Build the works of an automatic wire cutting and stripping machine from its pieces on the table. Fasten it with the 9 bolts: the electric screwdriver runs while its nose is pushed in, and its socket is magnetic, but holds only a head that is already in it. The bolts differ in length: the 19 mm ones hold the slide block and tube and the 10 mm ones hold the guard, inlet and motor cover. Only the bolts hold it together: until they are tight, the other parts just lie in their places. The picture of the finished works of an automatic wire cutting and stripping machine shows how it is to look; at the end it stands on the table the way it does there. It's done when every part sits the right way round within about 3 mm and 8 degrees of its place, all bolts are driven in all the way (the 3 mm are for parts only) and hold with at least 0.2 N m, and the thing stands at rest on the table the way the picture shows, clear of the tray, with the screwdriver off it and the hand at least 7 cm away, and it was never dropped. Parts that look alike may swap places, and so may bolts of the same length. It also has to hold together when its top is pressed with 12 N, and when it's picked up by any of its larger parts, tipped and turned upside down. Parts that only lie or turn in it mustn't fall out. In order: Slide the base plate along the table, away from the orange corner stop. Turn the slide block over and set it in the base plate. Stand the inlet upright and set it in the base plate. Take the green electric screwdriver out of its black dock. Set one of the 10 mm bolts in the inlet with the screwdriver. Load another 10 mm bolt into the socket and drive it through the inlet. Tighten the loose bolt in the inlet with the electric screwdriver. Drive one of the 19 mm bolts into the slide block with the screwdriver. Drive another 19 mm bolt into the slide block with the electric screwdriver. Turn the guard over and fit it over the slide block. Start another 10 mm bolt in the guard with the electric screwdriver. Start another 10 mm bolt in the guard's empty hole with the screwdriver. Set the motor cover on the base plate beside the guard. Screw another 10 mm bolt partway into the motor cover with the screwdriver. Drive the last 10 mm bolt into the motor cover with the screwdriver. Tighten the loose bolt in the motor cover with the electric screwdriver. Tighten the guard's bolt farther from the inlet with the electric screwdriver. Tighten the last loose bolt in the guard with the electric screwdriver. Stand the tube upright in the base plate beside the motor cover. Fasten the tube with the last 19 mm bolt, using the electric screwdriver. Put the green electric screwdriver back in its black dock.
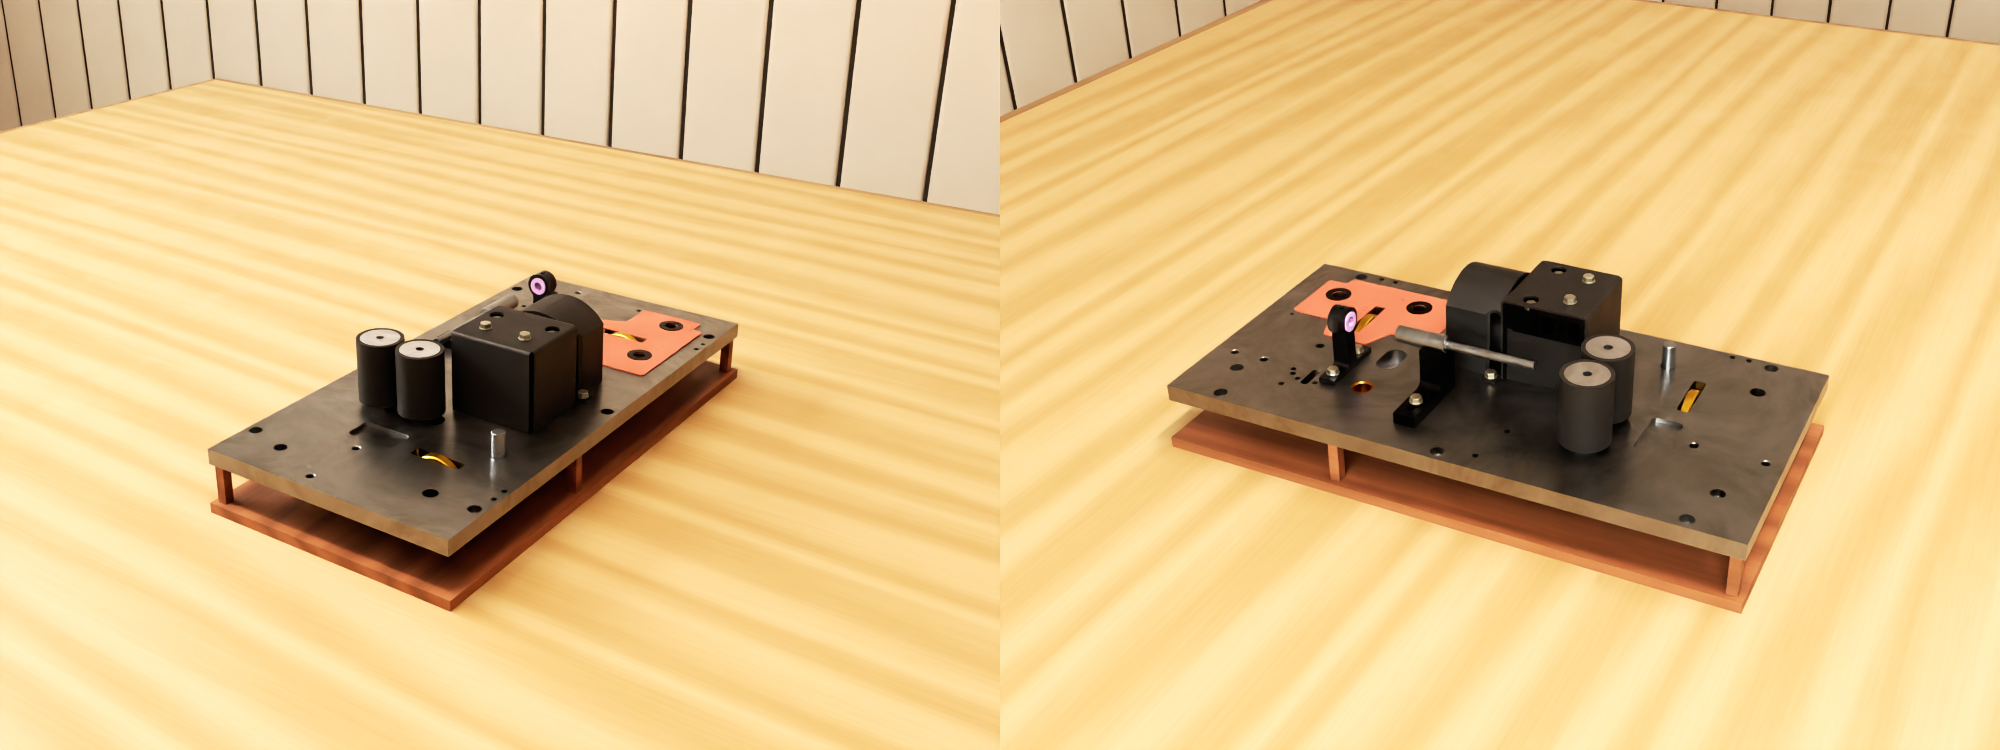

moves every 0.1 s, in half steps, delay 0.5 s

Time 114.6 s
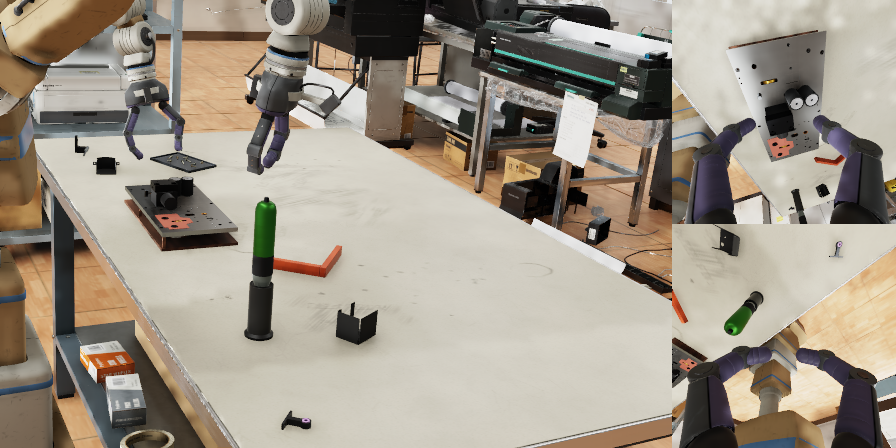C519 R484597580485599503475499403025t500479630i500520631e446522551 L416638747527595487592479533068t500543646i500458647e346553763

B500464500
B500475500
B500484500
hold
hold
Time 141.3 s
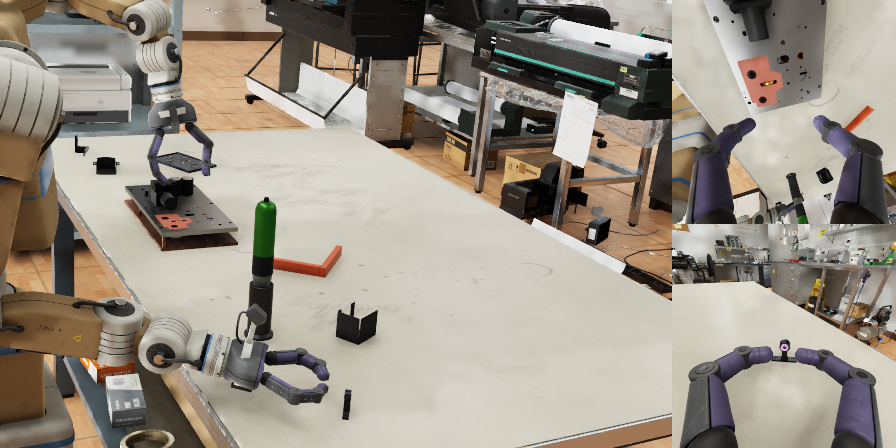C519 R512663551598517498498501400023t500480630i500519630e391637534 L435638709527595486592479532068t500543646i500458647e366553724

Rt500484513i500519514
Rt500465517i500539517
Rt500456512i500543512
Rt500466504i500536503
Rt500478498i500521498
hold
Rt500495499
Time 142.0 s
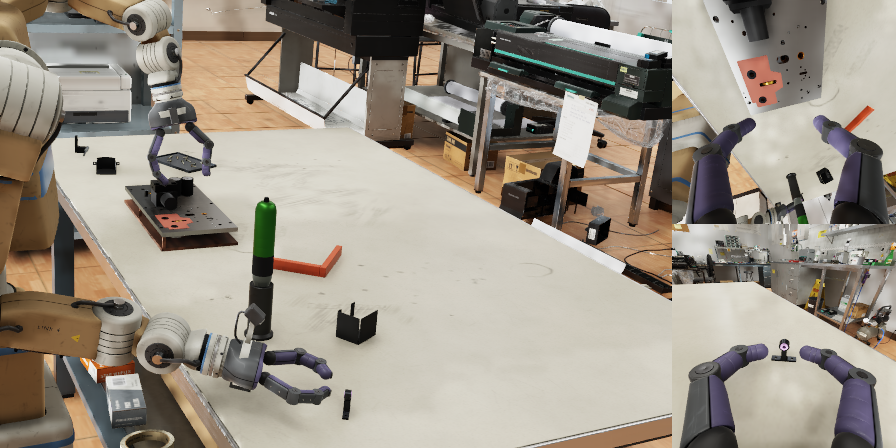C519 R512663551599517498498501400043t500470639i500530640e391637534 L435638709527595486592479532068t500543646i500458647e366553724

Ri500501500
hold
hold
hold
hold
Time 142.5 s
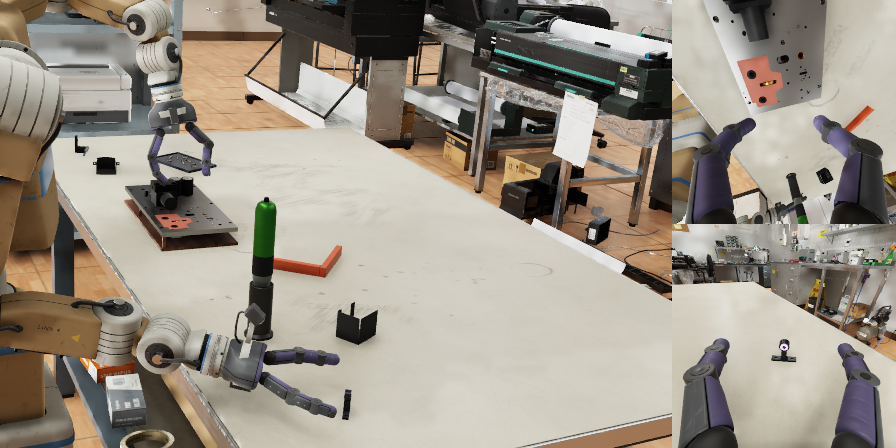C519 R512663551599517498498501400126t500426646i500573647e391637534 L435638709527595486592479532068t500543646i500458647e366553724

Rt500503500i500496500
R500492497493498500500t500512500i500488500
R500486497482496503500t500512500
R500478497465490506500t500511500i500489500
R502470499449486508500t500507500i500489500
R503462500433480510500t500506500i500489500
R505456496421476511500t500505500i500489500
R505456496417472511500t500506500i500489500
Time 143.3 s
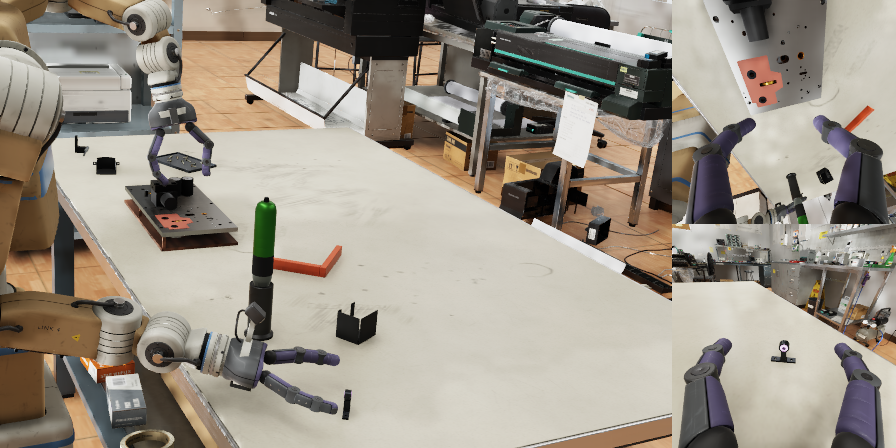C519 R512662551598517498499497400117t500433647i500566647e391637534 L435638709527595486592479532068t500543646i500458647e366553724

R508458497414470511500t500507500i500496500
R510464500414468508500t500508500i500496500
R511468502416468507500t500508500i500497500
R510472500416466507500t500498500i500496500
R510476497416464507500t500507500i500482498
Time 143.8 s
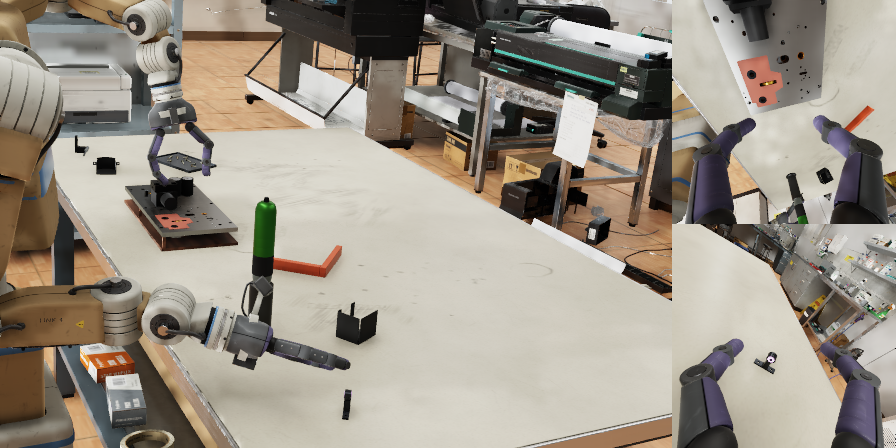C519 R513654551597525502516446417089t500444646i500550647e392637528 L435638709527595486592479532068t500543646i500458647e366553724

R510482497419462507500t500519498i500466493
R510486497420460506500t500529495i500461488
R509492499421458503500t500497499i500513501e548494457
R509494499419454505500t500487501
R510500497421454503500t500483502
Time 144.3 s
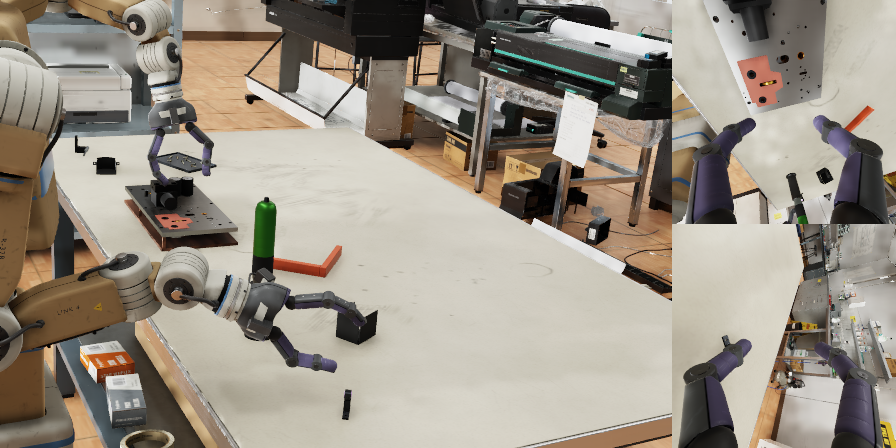C519 R515646552593535507536408485075t500452647i500543647e400639522 L435638709527595486592479532068t500543646i500458647e366553724

R510504497422452502500
R509512499424452501500
R506518498425450503500
R503520500432452502500
R500518500441456501500
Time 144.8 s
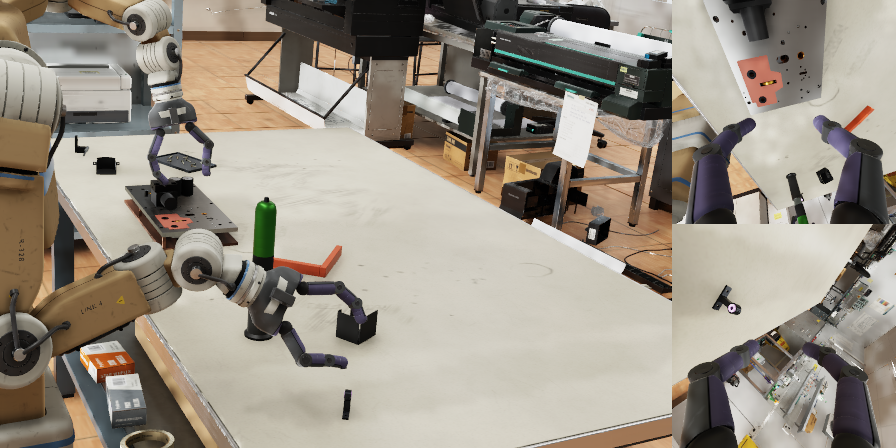C519 R518644552588546512530427561059t500460646i500535646e412638513 L435638709527595487592479532068t500543646i500458647e366553724

R498514501457466499500
R497508502473478500500
R497504502486488501500
hold
hold
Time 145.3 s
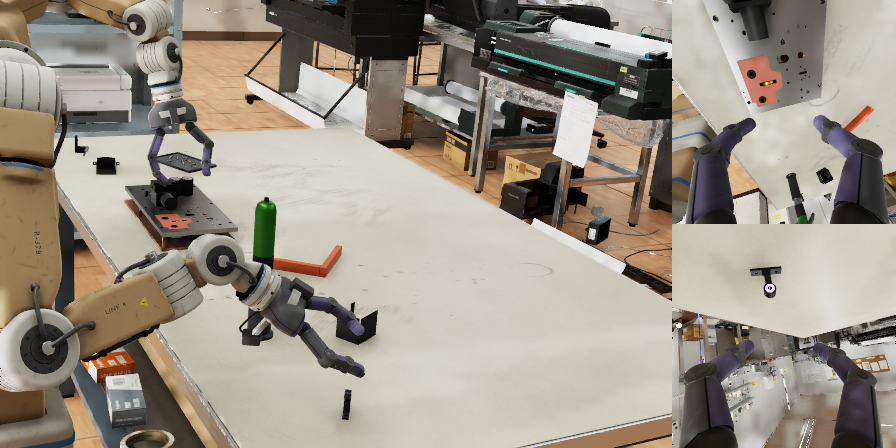C519 R520649552582555515494482598070t500456646i500542646e423631498 L435638708527595487592479532068t500543646i500458647e366553724

hold
hold
hold
hold
hold
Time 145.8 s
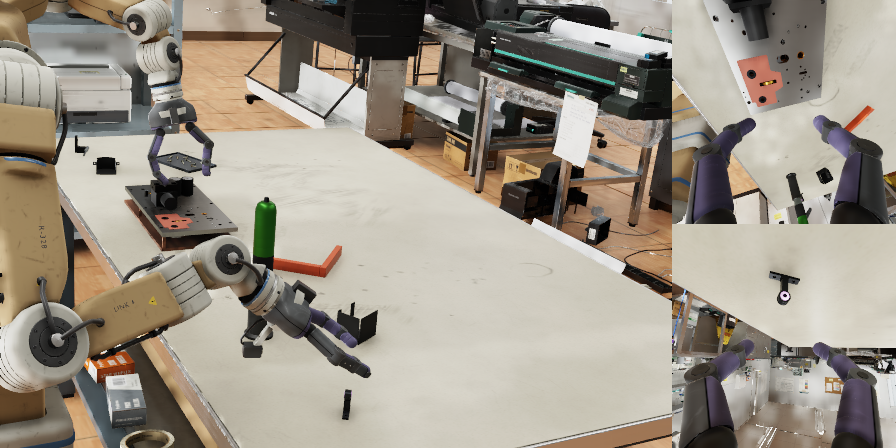C519 R520651552580558516480500598070t500456646i500543646e427627493 L435638708527595487592479532068t500543646i500458647e366553724

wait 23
R506500501
R517504503
R534512505500502500500
R551520505
R559530506500504500500
R559534506
R549536506
R535534504
R520532503502502499500
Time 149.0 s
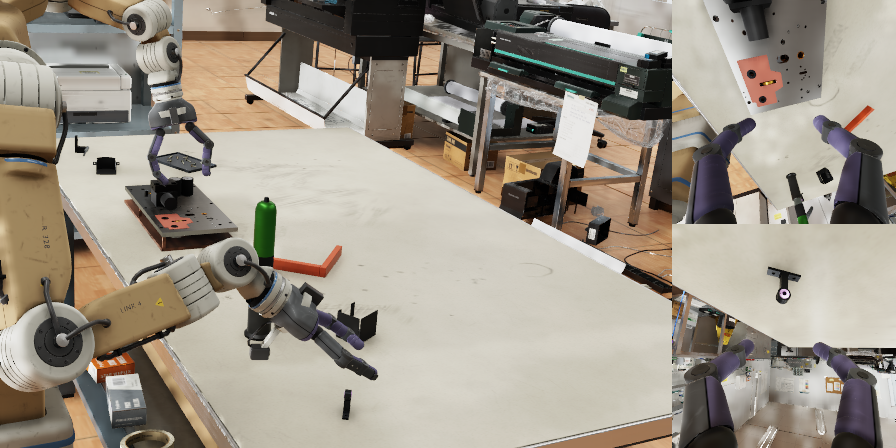C519 R523653553580558516480500598070t500456646i500543646e429628495 L435638708527595487592479532068t500543646i500458647e366553724

R508526501
R500520500500500500500
R499512498
R499506498
hold
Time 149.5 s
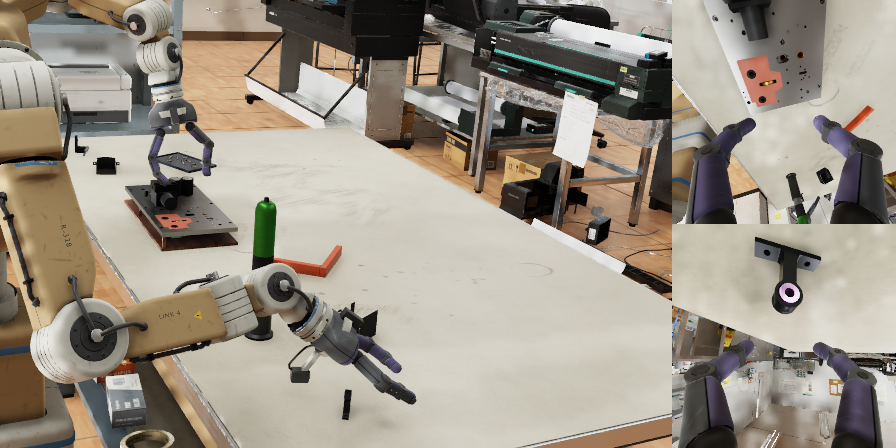C519 R537662554580558514482500598070t500456646i500543646e437629503 L435638708526595487592479532068t500543646i500458647e365553724

hold
hold
hold
hold
hold
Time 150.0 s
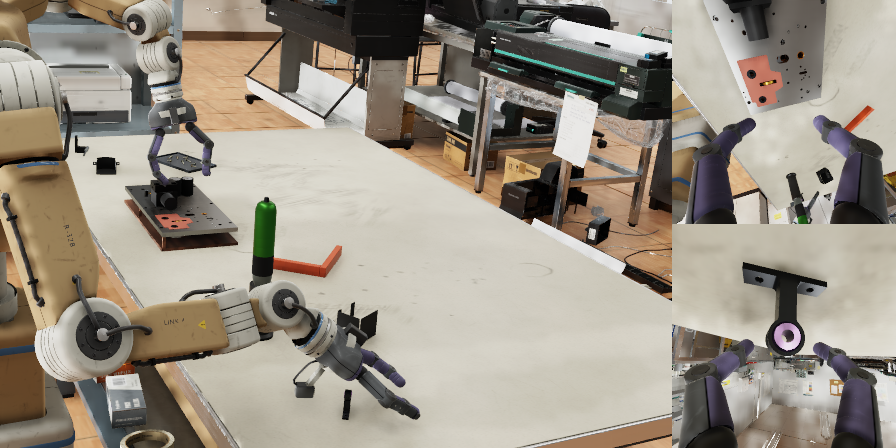C519 R538667555580558514483500598070t500456646i500543646e437630505 L435638708527595487592479532068t500543646i500458647e365553724

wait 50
R497492500
R497484500t500503500i500497500
R499470498t500512500i500488500
R500456497498498501500t500512500i500488500
R502452486494488505500t500512500i500488500
R504452468488474507500t500501500i500498500
R505466446479458508500t500509498i500486497
R503480433470442510500t500520494i500472491
R498492430461430508500t500530489i500460482
